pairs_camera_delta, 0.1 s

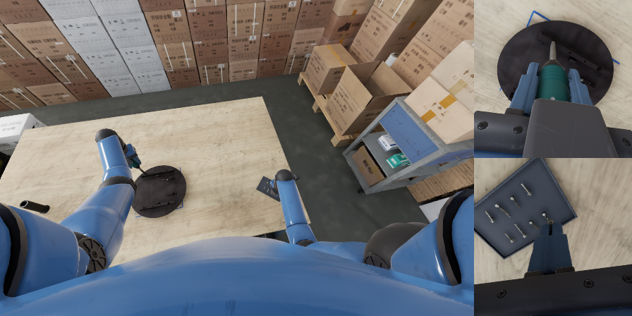R 214 192 970, 5 48 88, 61 68 -41, 2. L -527 28 927, 0 49 87, 86 -45 25, 36. Base. Camera 993, 0 -50 -87

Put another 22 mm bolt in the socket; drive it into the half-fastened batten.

R: position x=-16 y=-6 z=+0 rotation rx=+2.0 ry=+11.9 rz=+14.5 grip=-2 | L: position x=+0 y=+3 z=+4 rotation rx=-0.2 ry=+0.0 rz=+0.0 grip=-10 | base forward=+0 left=+0 turn_left=+0.0
